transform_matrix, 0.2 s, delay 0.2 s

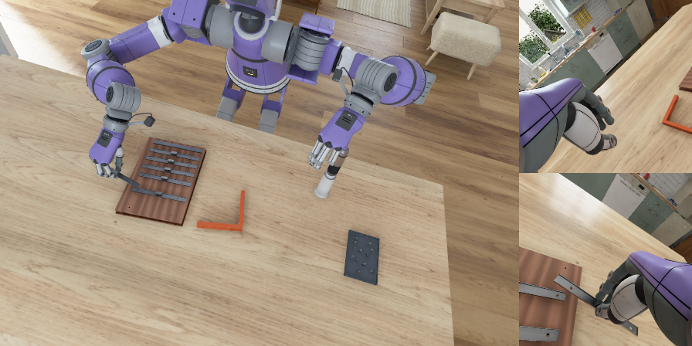R 559 -251 75, 0 0 -100, 97 -24 0, 5, tips 15 36 125, 24 56 126, 6 56 126, -10 41 62. L 491 283 293, 16 -6 -98, -93 33 -17, 15, tips 15 -32 125, 24 -62 126, 7 -62 125, -10 -40 66. Base. Camera 1024 196 902, -59 -5 -81, -26 96 13
right matrix: 0.240 0.971 0.001 0.559 0.971 -0.240 -0.002 -0.251 -0.002 0.002 -1.000 0.075; gripper: 0.005; thumb: 0.015 0.036 0.125; index: 0.024 0.056 0.126; middle: 0.006 0.056 0.126; ring: -0.010 0.041 0.062
left matrix: -0.340 -0.926 0.162 0.491 -0.940 0.335 -0.060 0.283 0.001 -0.173 -0.985 0.293; gripper: 0.015; thumb: 0.015 -0.032 0.125; index: 0.024 -0.062 0.126; middle: 0.007 -0.062 0.125; ring: -0.010 -0.040 0.066
base: 0.000 0.000 0.000

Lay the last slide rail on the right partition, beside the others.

right matrix: 0.022 1.000 0.006 0.601 1.000 -0.022 0.001 -0.165 0.001 0.006 -1.000 0.071; gripper: 0.000; thumb: 0.015 0.041 0.123; index: 0.023 0.054 0.125; middle: 0.007 0.054 0.124; ring: -0.010 0.040 0.062
left matrix: -0.341 -0.926 0.162 0.491 -0.940 0.335 -0.061 0.283 0.002 -0.174 -0.985 0.293; thumb: 0.015 -0.031 0.124; index: 0.024 -0.061 0.126
